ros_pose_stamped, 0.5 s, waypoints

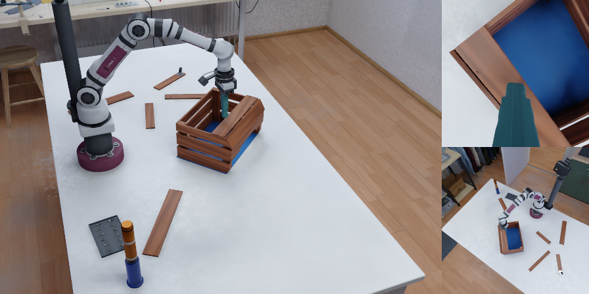R 440 -144 198, 2 -4 -100, -4 100 -4, 0. Camera -82 -1475 1144, 28 74 -61, 94 -35 2
pose: {position: {x: 0.4403, y: -0.1438, z: 0.1977}, orientation: {x: -0.021, y: 1.000, z: -0.021, w: 0.009}}
gripper: {position: 0.0000}

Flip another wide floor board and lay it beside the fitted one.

pose: {position: {x: 0.4043, y: -0.1592, z: 0.1965}, orientation: {x: 0.174, y: 0.985, z: -0.013, w: 0.004}}
